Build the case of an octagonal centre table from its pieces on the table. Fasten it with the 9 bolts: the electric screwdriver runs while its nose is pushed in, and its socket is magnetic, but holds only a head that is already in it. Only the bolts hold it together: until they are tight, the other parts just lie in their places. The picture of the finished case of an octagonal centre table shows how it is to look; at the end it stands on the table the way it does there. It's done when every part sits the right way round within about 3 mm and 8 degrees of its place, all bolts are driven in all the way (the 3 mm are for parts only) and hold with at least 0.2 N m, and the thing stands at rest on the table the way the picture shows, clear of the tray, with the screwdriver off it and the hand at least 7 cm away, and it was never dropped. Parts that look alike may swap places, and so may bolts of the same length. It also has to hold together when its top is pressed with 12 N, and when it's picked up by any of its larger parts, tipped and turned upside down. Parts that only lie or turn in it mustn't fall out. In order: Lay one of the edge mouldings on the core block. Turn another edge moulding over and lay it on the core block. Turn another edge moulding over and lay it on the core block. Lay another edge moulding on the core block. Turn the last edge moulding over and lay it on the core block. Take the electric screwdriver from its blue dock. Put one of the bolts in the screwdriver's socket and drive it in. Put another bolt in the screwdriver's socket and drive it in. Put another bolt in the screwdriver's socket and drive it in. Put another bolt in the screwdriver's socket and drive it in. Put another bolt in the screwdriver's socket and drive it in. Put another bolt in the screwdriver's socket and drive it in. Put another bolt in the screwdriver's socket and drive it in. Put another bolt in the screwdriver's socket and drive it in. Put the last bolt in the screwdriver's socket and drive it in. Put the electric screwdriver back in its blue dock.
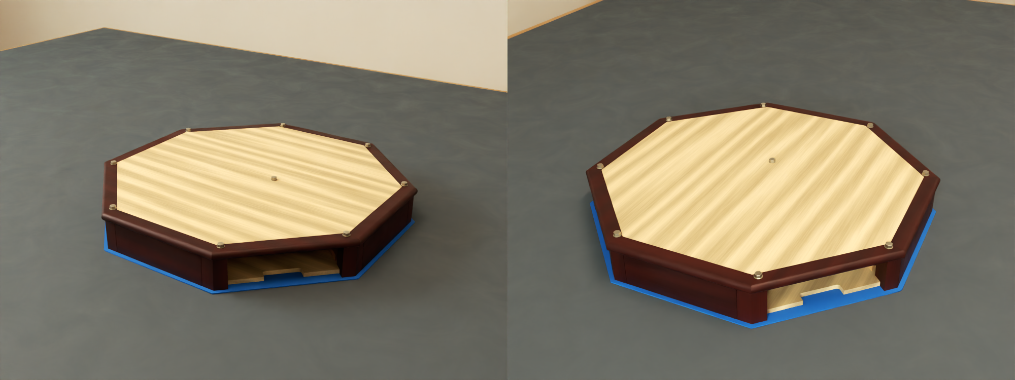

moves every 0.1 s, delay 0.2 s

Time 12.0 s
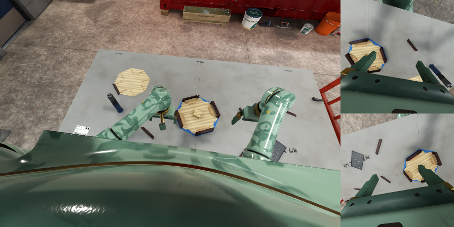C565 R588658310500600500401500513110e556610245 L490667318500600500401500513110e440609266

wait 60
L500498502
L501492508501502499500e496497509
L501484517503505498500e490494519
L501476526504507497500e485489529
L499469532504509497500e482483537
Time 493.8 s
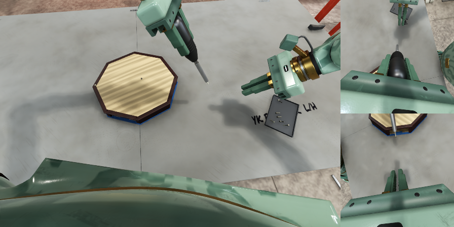C565 R561597312446584507508497600008e632528251 L506561324550587494474509404036e408524309

R550523493499495479500 L462500519501500508500
R549523493499494479500 L463501519501500508500
R551523492498494478500e501506498 L462501519501500508500
R546520493498495480500 L461501520502500508500
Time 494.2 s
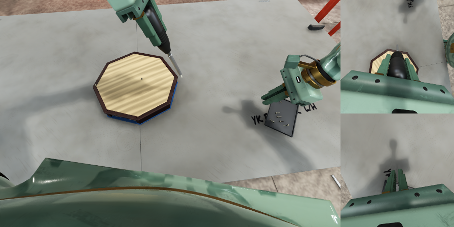C565 R583608310473596503499496600008e633529249 L489561333539592495473507404036e401521306

R537516495499496484500 L460500520502500508500
R524510497499498490500 L460501520501500509500
R511505499499499495500 L460502520501500509500
R503502500 L461503520501500509500
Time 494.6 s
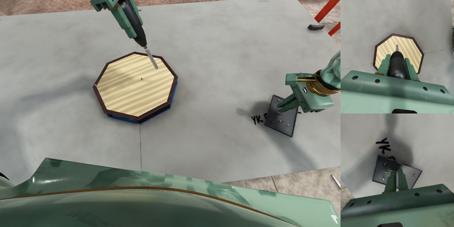C565 R600615308496600500492499600008e633530248 L475562340530595497472506404036e398519303

R501500499 L461503520501500508500
L461502520502500508500
L461502519502500509500
L463503518501500509500
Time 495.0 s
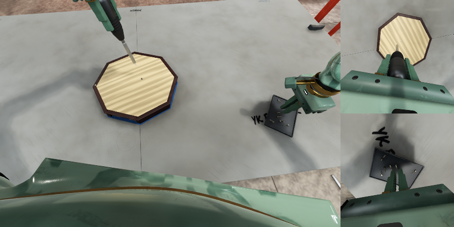C565 R603616308500600499491500600008e633531249 L458564349518598498471503404036e395516301

L464503518501500508500
L469505516502500507500
L475507512501500506500
L483508508501500504500
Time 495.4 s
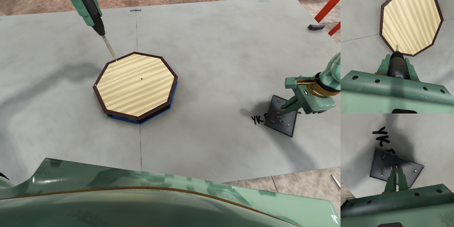C565 R603616308500600500491500600008e633531249 L440566358505600500471501404036e394514300

L492506504
L498503501
L500500499
hold
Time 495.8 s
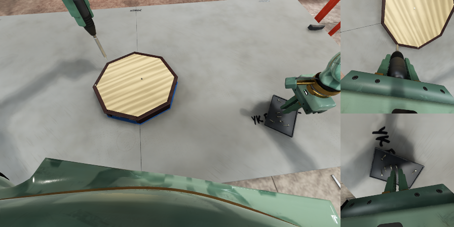C565 R603616308500600500491500600008e633531249 L434570361500600501471501404036e394515300

hold
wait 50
L501501499
L502505499
L502506499
